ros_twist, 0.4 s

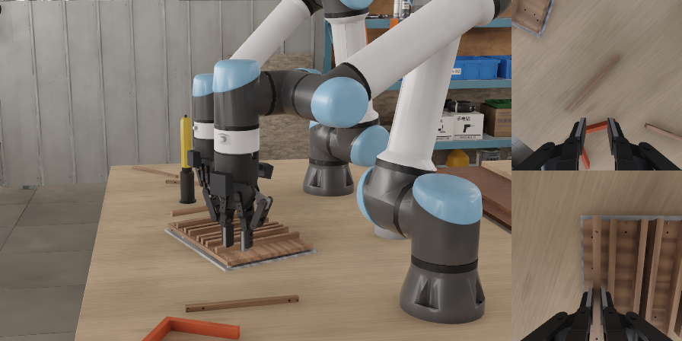R 431 -122 77, 0 0 -100, -37 93 0, 9. L 430 399 150, 0 -1 -100, -73 68 -1, 30. Camera 569 1569 539, -14 -96 -23, -99 15 0

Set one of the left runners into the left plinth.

right_twist: {linear: {x: -0.010, y: -0.001, z: -0.023}, angular: {x: 0.01, y: 0.02, z: 0.00}}
right_gripper: {position: 0.000}
left_twist: {linear: {x: 0.000, y: 0.000, z: 0.000}, angular: {x: 0.00, y: 0.00, z: 0.00}}
left_gripper: {position: 0.030}
